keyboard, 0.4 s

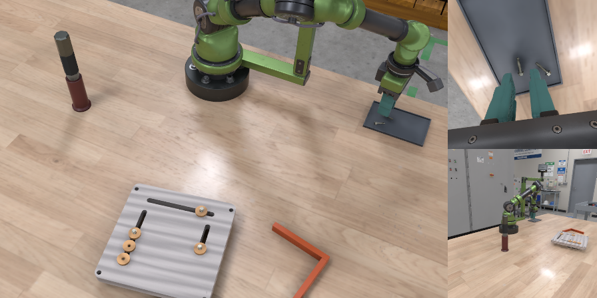R 406 918 893, -1 100 0, -55 0 -83, 22. Camera 957, 0 77 64, 100 -1 0

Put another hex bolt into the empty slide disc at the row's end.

> d3 f2 w1 q1
